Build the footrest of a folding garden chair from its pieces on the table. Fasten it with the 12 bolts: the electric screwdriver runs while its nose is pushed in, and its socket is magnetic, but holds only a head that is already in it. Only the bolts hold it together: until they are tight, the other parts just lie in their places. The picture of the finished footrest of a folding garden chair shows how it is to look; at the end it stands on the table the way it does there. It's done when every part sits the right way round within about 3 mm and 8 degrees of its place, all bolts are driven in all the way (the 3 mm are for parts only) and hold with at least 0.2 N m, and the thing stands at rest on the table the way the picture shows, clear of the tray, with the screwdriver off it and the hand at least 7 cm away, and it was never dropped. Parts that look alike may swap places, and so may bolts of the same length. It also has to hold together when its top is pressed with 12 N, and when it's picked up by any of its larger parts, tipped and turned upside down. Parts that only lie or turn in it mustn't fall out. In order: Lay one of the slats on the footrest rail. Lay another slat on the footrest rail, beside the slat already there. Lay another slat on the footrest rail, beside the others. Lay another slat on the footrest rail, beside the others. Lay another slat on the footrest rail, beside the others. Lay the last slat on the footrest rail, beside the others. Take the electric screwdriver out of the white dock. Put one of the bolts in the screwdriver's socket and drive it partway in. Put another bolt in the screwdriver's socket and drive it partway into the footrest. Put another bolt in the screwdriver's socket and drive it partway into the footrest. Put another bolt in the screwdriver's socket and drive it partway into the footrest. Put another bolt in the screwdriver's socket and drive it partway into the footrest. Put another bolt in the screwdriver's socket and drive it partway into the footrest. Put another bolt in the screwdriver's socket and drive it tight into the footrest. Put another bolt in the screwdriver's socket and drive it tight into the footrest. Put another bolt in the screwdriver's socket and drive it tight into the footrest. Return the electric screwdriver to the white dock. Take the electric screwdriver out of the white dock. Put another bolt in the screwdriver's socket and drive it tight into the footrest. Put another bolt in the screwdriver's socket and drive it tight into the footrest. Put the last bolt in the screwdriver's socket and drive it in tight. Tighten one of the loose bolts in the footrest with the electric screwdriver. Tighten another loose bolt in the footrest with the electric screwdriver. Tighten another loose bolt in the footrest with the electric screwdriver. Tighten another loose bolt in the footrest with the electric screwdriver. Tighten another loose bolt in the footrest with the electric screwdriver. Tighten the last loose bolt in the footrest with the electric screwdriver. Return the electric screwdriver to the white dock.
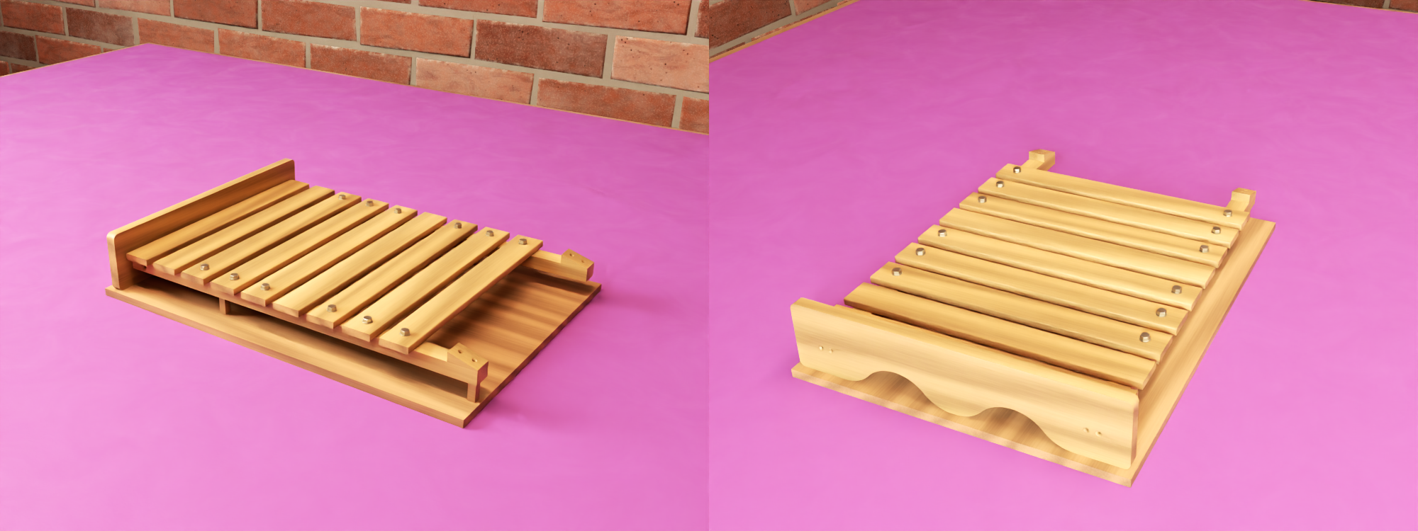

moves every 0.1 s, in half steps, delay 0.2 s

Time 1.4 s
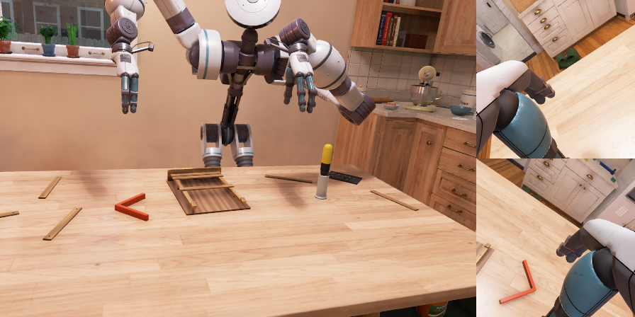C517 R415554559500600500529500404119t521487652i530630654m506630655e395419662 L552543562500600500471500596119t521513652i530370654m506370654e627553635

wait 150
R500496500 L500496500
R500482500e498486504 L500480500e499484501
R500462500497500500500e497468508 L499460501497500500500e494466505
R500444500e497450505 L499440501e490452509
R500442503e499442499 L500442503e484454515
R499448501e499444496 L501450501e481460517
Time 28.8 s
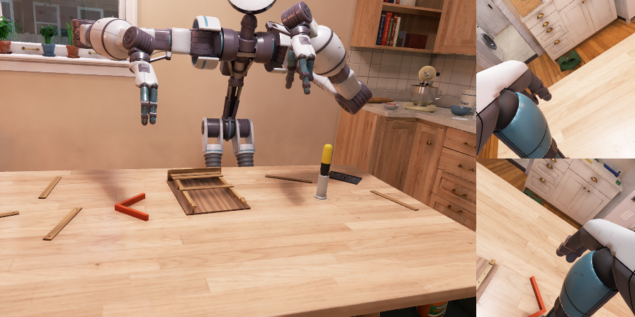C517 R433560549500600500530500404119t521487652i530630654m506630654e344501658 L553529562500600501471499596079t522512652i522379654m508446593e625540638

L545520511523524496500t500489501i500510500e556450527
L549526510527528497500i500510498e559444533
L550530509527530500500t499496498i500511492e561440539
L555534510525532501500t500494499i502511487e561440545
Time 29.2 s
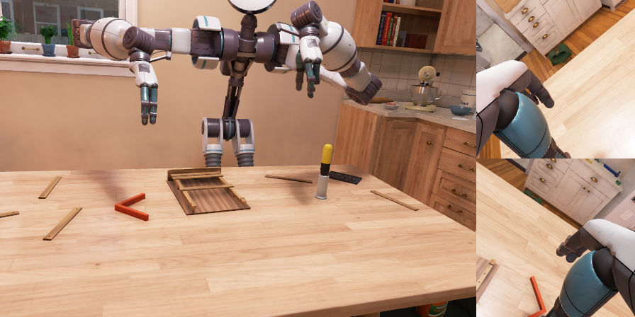C517 R433560549500600500530500405119t521487652i530630654m506630654e344501658 L562532565505599514485487598059t522499654i522393654m508446593e636530644

L560542513524532503500t500491499i503510483e557456549
L570546515521532505500t500491499i502509488
L576552516521532508500t501490493i502509494
L583562518519532510500t502489485i501503499e537524553
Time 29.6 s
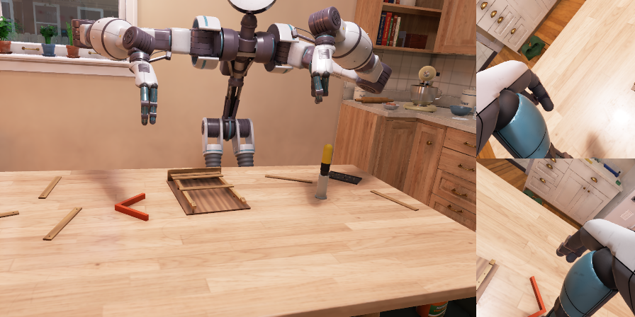C517 R433559549500600500530500405119t521487652i530630654m506630654e344501658 L574540568509595529507471595043t522490653i524408636m508446593e647521652

L587562522518532511500t502489482i500503500
L589564525513532512500t501490486i500501500
L588564526511530512500t501491494
L586566525509528513500t500499502i501504499m500500499
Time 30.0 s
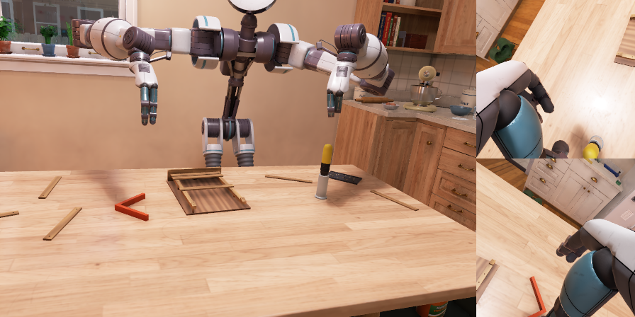C517 R433560549500600500530500405119t521487652i530630654m506630654e344501658 L591552572510592538530461587026t524476635i525413635m508446593e654526663

L585566526508526515500t500496502i501508497m500500496
L586564525505526514500t500492499i502513495
L585564526502524514500t501487495i502512495m500500496e524518557
L585564526499524514500t500500498i499493503m500500503
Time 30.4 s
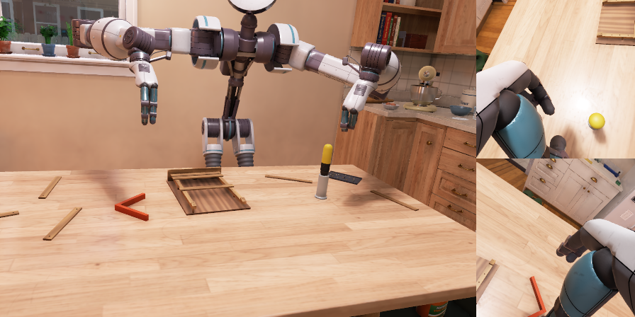C517 R433560549500600500530500405119t521487652i530630654m506630654e344501658 L608565577509591541550460577016t524470636i526421633m508446590e659532675

L584566525498522515500m500500503e513530550
L582568523495522515500
L582572523495520515500m500500501
L585570523492520515500
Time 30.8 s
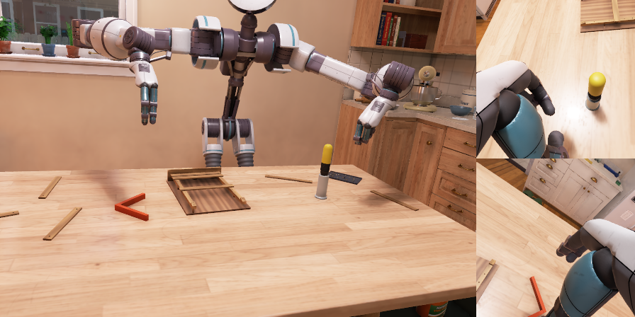C517 R433559549500600500530500404119t521487652i530630654m506630654e344501658 L625579582506592538566468568018t524469633i526415635m508446592e663538685

L584570525489518515500
L582570526485518513500
L580572530482518513500
L580576530478516511500
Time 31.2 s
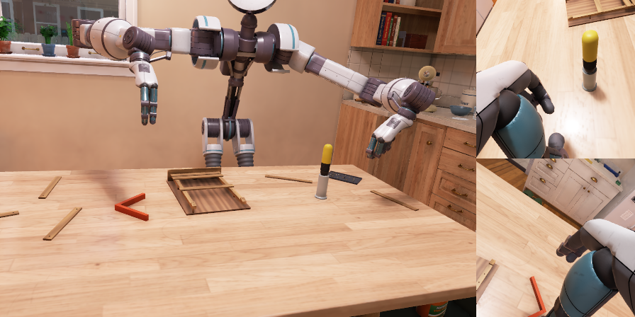C517 R433560549500600500530500405119t521487652i530630654m506630654e344501658 L642593586500595531577480560019t524470634i525414636m508446592e664542693

L579580532477514510500
L572580527475512508500
L558572520478510506500e498518528
L539554514
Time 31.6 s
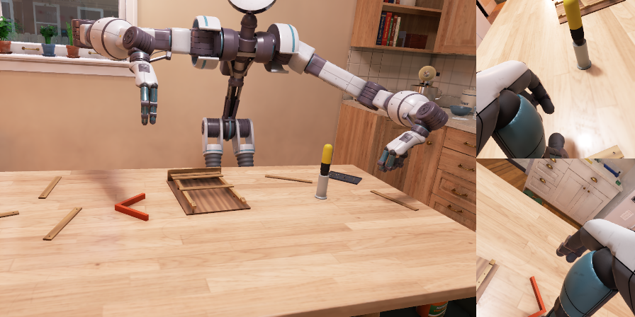C517 R433560549500600500530500405119t521487652i530630654m506630654e344501658 L657608591495599516584496554019t524470634i525414636m508446592e664548702

L521532505
L507514502499500499500
hold
hold
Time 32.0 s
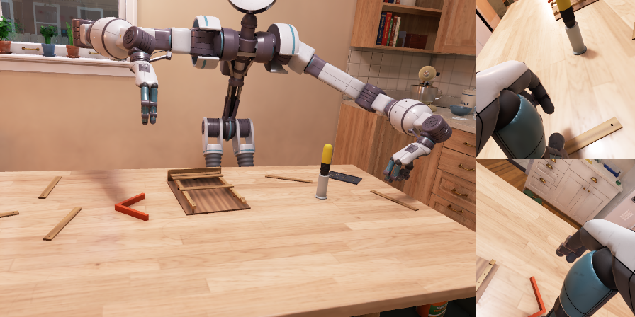C517 R433560549500600500530500404119t521487652i530630654m506630654e344501658 L663617593494599510585500552019t524470634i525414636m508446593e664550703

hold
hold
hold
hold
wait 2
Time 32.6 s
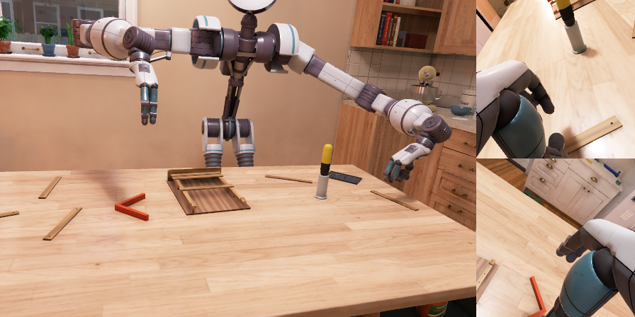C517 R433560549500600500530500405119t521487652i530630654m506630654e344501658 L663616593494599510585500552019t524470634i525414636m508446593e664549703

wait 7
L500506500
L501516501500498500500
L503536503500496500500
L507556505500494500500
L507570505
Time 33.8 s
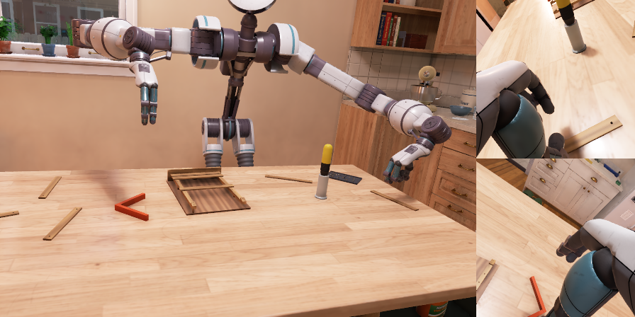C517 R433560549500600500530500404119t521487652i530630654m506630654e344501658 L663618593494599510585500553019t524470634i525414636m508446592e664551704

L505564503
L501552501
L499534501
L499522501
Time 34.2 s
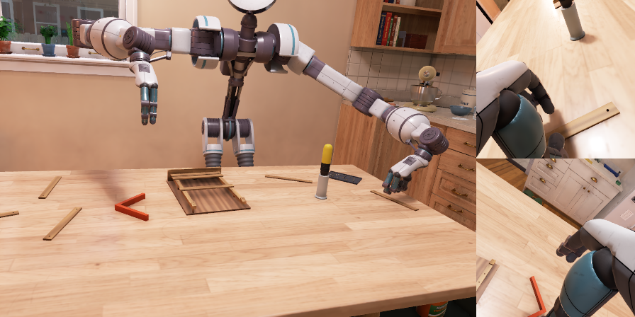C517 R433560549500600500530500404119t521487652i530630654m506630654e344501658 L664631594493599510584500555019t524470634i525414636m508446593e661556702

L501512501
L503510500500498500500
hold
hold
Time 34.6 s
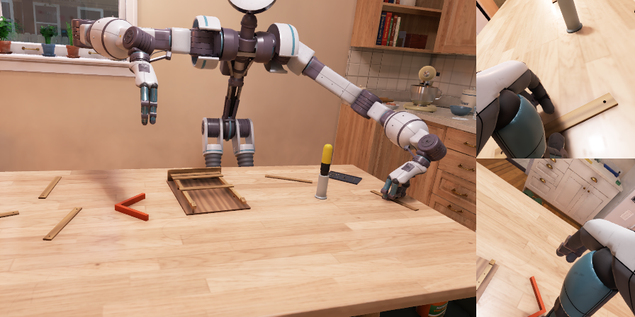C517 R433560549500600500530500404119t521487652i530630654m506630654e344501658 L664635594494599510584500555019t524470634i525414636m508446593e660557702

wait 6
Lt500499500i500501500
Lt500495500i500505500
hold
Li500505500
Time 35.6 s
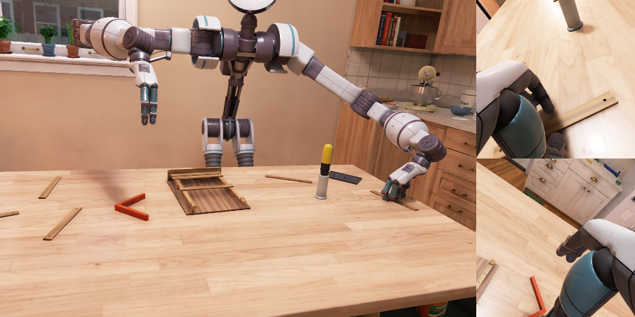C517 R433560549500600500530500404119t521487652i530630654m506630654e344501658 L664636594493599510583500555018t524469634i525415636m508446592e660557702

Lt500498500i501505500
Li501505500
Lt500498500i501505500
Lt500497500i500505500
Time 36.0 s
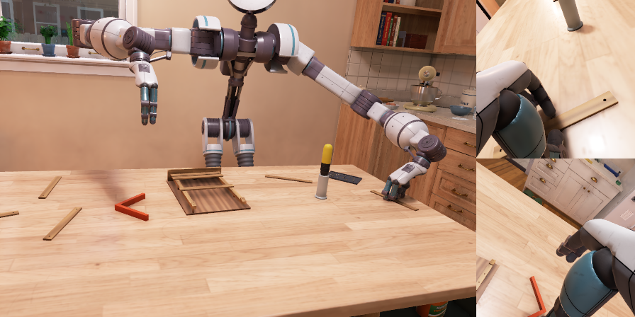C517 R433560549500600500530500405119t521487652i530630654m506630654e344501658 L664636594493599510583500555010t524465634i526422636m508446592e660557702

Lt500496500i500505500
Li500505500
Lt500500499i500501499
Lt501498498i501503498m500500498
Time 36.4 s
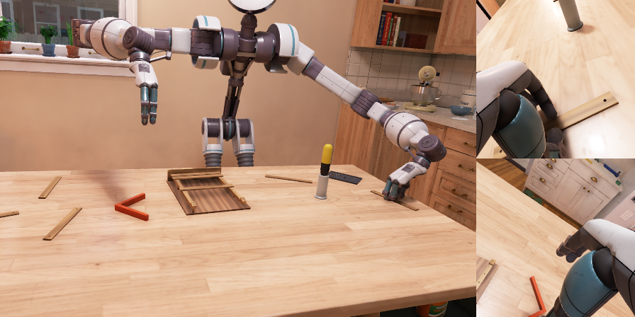C517 R433560549500600500530500404119t521487652i530630654m506630654e344501658 L664636594493599510583500555006t524463634i526426636m508446592e660557702

Li501503497m500501496
L500500500t501495498i501505498
Li501506498m500500496
Lt500494498m500500496
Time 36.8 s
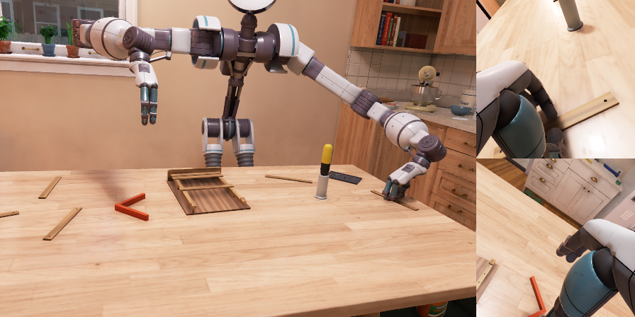C517 R433560549500600500530500404119t521487652i530630654m506630654e344501658 L664636594493599510583500555006t524463633i527426635m508447589e660557702

Lm500500496
Lm500500496
Lm501500496
Lm501500496
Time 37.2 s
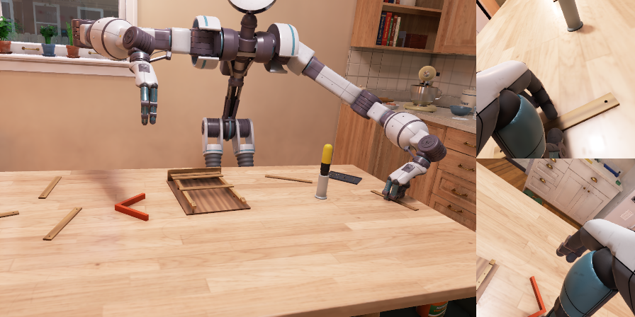C517 R433560549500600500530500405119t521487652i530630654m506630654e344501658 L664636594493599510583500555006t524463634i527427636m508447585e660557702

hold
Lm500499498
Lm500499498
Lm500498498
hold
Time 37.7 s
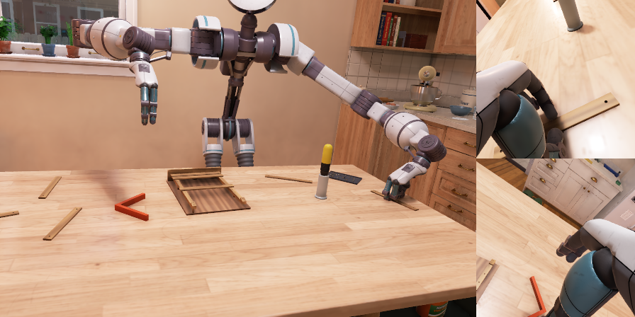C517 R433560549500600500530500404119t521487652i530630654m506630654e344501658 L664636594493599510583500555007t524463634i527427636m509445579e660557702

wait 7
Lt501494498
L500496500
L497486500
L494466500e514482509
R500500500 L492438500
L489412499
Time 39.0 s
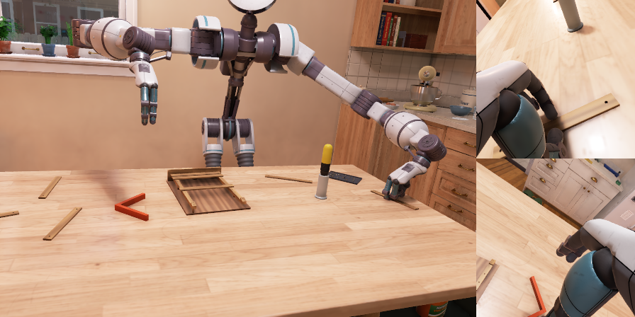C517 R433560549500600500530500405119t521487652i530630654m506630654e344501658 L664634594493599510583500555007t524463634i527427636m509444579e661556703

L483398499503500500500
L476396500508498500500
L465396497514496501500e517458495
L454396493521494500500
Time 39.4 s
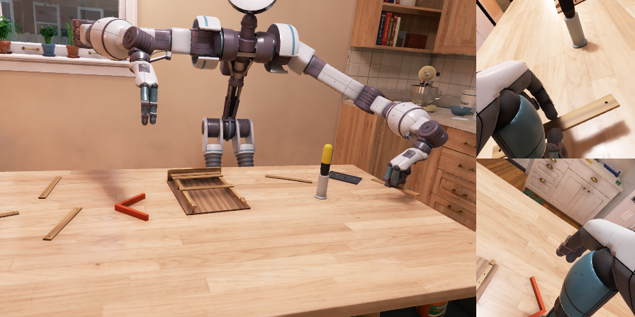C517 R433560549500600500530500405119t521487652i530630654m506630654e344501658 L661617594494599511583499555007t524463634i527427636m509444579e665549706

L444398491526492499500
L438404491527492497500
L430410490527490495500
L423416491527488492500
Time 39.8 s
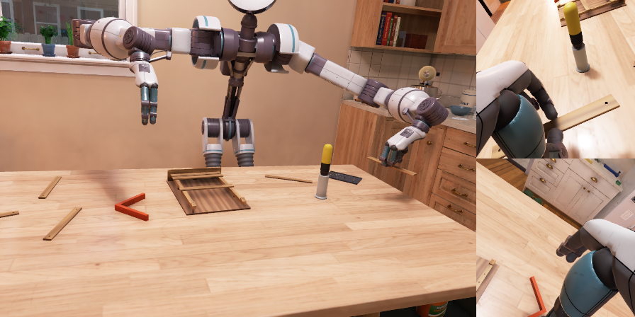C517 R433560549500600500530500404119t521487652i530630654m506630654e344501657 L652596593495597525580489559007t524463634i527427636m509444579e667542701

L418420490526488490500
L418424490525488489500e493472447
L413430489523486487500
L406438490522486486500
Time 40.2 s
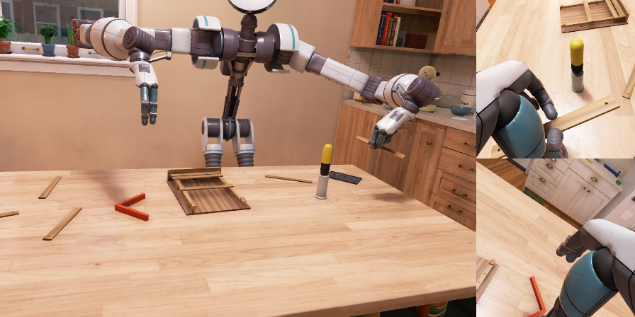C517 R433560549500600500530500404119t521487652i530630654m506630654e344501657 L636579593498591541574474561007t524463634i527427636m509444579e666537692

L401442491519484486500
L399446488515484484500
L399452488512484481500
L396458488511484482500e475480436
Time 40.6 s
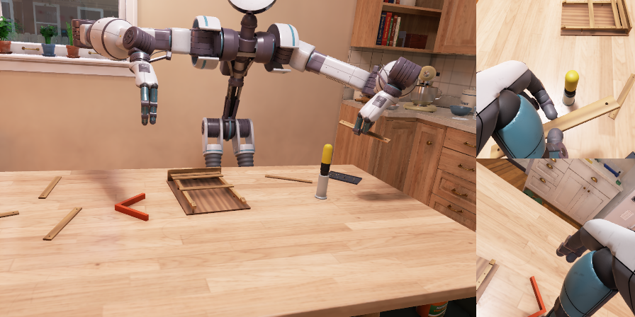C517 R433560549500600500530500404119t521487652i530630654m506630654e344501657 L617566592503584554564457564007t524463634i527427636m509444579e662533681

L394462490508484482500e481460439
L391466492507482481500e478452439
L390470494504482480500e474454438
L389476492500480482500e472450439
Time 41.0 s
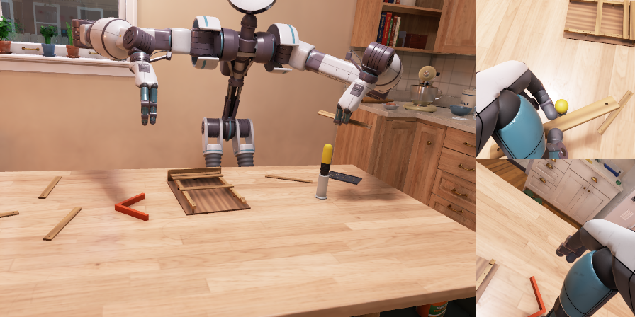C517 R433560549500600500530500404119t521487652i530630654m506630654e344501657 L597558590508580560550445567007t524463634i527427636m509444579e657527668

L387484491497480481500i501506497
L387484488495480483500e457460434
L386492492494480484500e456450435
L387494493490480482500
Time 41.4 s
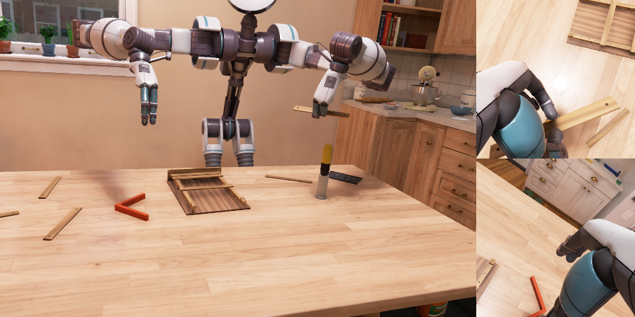C517 R433560549500600500530500404119t521487652i530630654m506630654e344501657 L574553589510578561532439573007t524463634i527427636m509444579e650519655

L385500498488480484500e446472436
L385504498485480486500
L387508499482478486500
L387516499481478488500e437468441
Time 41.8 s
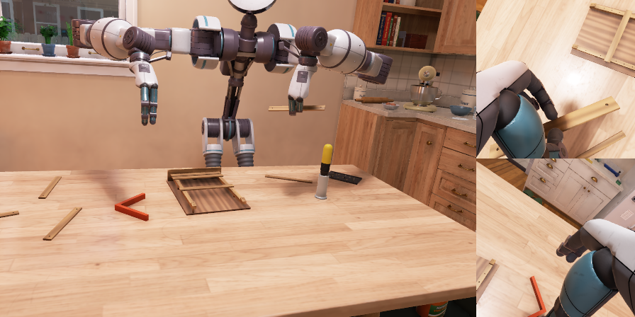C517 R433560549500600500530500404119t521487652i530630654m506630654e344501657 L551552588511581558514441579007t524463634i527427636m509444579e639511642

L390522499479478489500e434456444
L393526497476478492500
L394536498475478496500
L395544497473478497500e425514452
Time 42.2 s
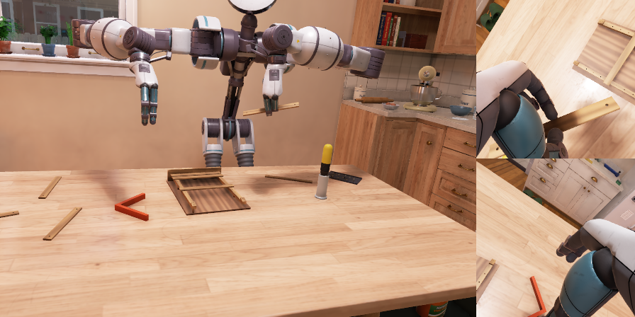C517 R433560549500600500530500405119t521487652i530630654m506630654e344501657 L529556587511587549496452587007t524463634i527427636m509444579e625505631

L400550498472478498500
L404558497469478501500
L411566499467478505500
L418570501467480508500e438544478
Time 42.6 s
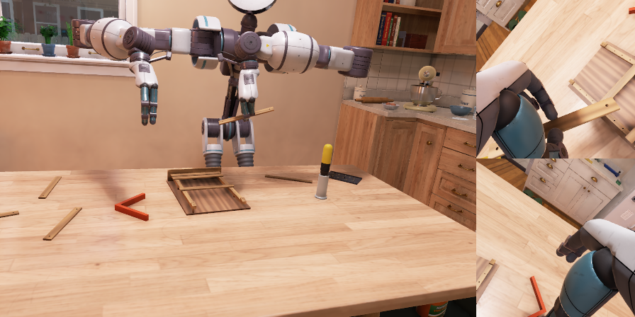C517 R433560549500600500530500404119t521487652i530630654m506630654e344501657 L508565587506594533481468593007t524463634i527427636m509444579e609510622

L426580504468482509500
L435586502470484511500
L443598502472486514500e456572496
L452602500477488513500
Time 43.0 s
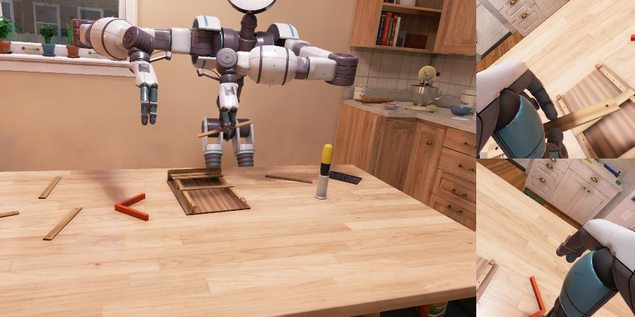C517 R433559549500600500530500404119t521487652i530630654m506630654e344501657 L491580586498599512469487594007t524463634i527427636m509444579e597520619

L460608498482492510500
L469610498487494506500
L479610500
L486598499
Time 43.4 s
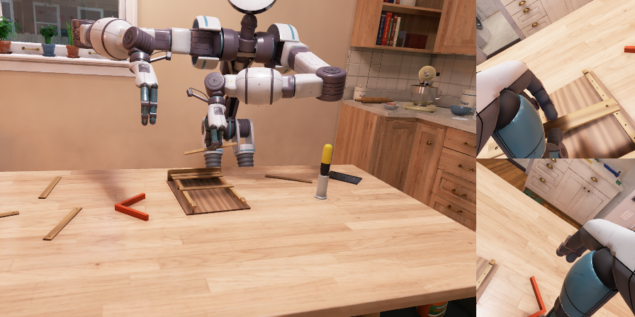C517 R433560549500600500530500404119t521487652i530630654m506630654e344501657 L481601585489599498462498593007t524463634i527427636m509444579e590535620

L493570498
L496540498
L500516500
hold
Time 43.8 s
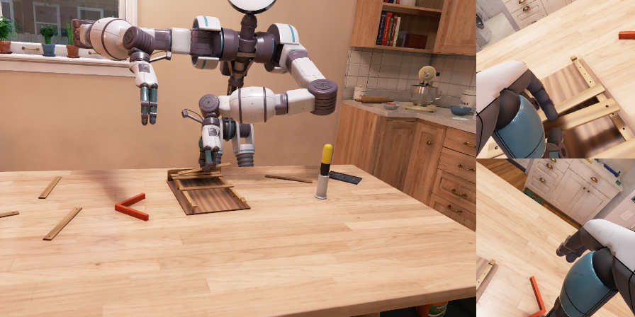C517 R433560549500600500530500404119t521487652i530630654m506630654e344501657 L478618585489599496462499592007t524463634i527427636m509444579e586545622

hold
hold
hold
hold
